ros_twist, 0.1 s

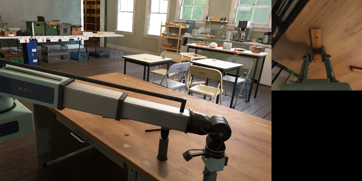R 539 -688 18, 0 0 -100, 64 77 0, 24. Base. Camera -144 -962 578, 68 67 -31, 71 -70 6

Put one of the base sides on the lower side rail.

twist: {linear: {x: 0.002, y: 0.010, z: 0.041}, angular: {x: 0.00, y: 0.00, z: 0.00}}
gripper: {position: 0.000}
cmd_vel: {linear: {x: 0.000, y: 0.000}, angular: {z: 0.00}}
